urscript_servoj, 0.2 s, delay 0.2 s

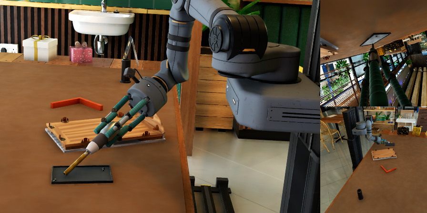R joints -48 117 68 103 36 79 -39, 462 -15 83, 58 66 -47, -81 45 -38, 37. Torso joints 754. Base. Camera 337 1227 528, -1 -96 -28, -100 -1 6
servoj([-0.8353, 2.0449, 1.1857, 1.7980, 0.6287, 1.3712, -0.6802])
rq_move(182)
set_torso([0.754])
set_base([0.000, 0.000, 0.0000])

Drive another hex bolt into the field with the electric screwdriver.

servoj([-0.7599, 1.8837, 1.2263, 1.6592, 0.5431, 1.4440, -0.5907])
rq_move(216)
set_base([0.000, 0.000, -0.0002])
